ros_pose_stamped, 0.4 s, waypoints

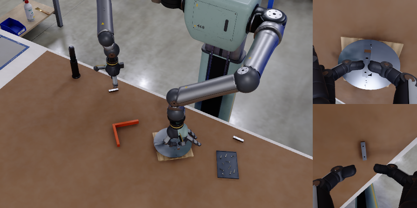R 314 -441 74, -7 -7 -100, -70 -71 10, 29, tips 0 -24 129, 23 102 129, 0 23 131, -23 98 133. L 518 49 81, -6 8 -99, 64 -76 -10, 5, tips 0 14 129, 23 -94 137, 0 -8 131, -23 -87 141. Base. Camera 1501 451 1477, -60 -32 -73, -49 87 2
right_pose: {position: {x: 0.3143, y: -0.4407, z: 0.0741}, orientation: {x: 0.924, y: -0.378, z: -0.019, w: 0.046}}
right_gripper: {position: 0.0293}
right_thumb: {thumb_x: 0.0000, thumb_y: -0.0244, thumb_z: 0.1291}
right_index: {index_x: 0.0230, index_y: 0.1021, index_z: 0.1291}
right_middle: {middle_x: 0.0000, middle_y: 0.0226, middle_z: 0.1305}
right_ring: {ring_x: -0.0230, ring_y: 0.0984, ring_z: 0.1329}
left_pose: {position: {x: 0.5180, y: 0.0488, z: 0.0810}, orientation: {x: -0.939, y: -0.341, z: 0.016, w: 0.048}}
left_gripper: {position: 0.0046}
left_thumb: {thumb_x: 0.0000, thumb_y: 0.0142, thumb_z: 0.1291}
left_index: {index_x: 0.0230, index_y: -0.0935, index_z: 0.1369}
left_middle: {middle_x: 0.0000, middle_y: -0.0081, middle_z: 0.1306}
left_ring: {ring_x: -0.0230, ring_y: -0.0867, ring_z: 0.1409}
base: {forward: 0.0000, left: 0.0000, turn_left: 0.000}

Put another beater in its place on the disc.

right_pose: {position: {x: 0.3125, y: -0.4483, z: 0.0360}, orientation: {x: 0.926, y: -0.375, z: -0.019, w: 0.045}}
right_gripper: {position: 0.0296}
right_thumb: {thumb_x: 0.0000, thumb_y: -0.0248, thumb_z: 0.1292}
right_index: {index_x: 0.0230, index_y: 0.1022, index_z: 0.1291}
right_middle: {middle_x: 0.0000, middle_y: 0.0227, middle_z: 0.1305}
right_ring: {ring_x: -0.0230, ring_y: 0.1018, ring_z: 0.1295}
left_pose: {position: {x: 0.5218, y: 0.0433, z: 0.0429}, orientation: {x: -0.940, y: -0.338, z: 0.017, w: 0.047}}
left_gripper: {position: 0.0000}
left_thumb: {thumb_x: 0.0000, thumb_y: 0.0119, thumb_z: 0.1276}
left_index: {index_x: 0.0230, index_y: -0.0936, index_z: 0.1360}
left_middle: {middle_x: 0.0000, middle_y: -0.0043, middle_z: 0.1286}
left_ring: {ring_x: -0.0230, ring_y: -0.0866, ring_z: 0.1410}
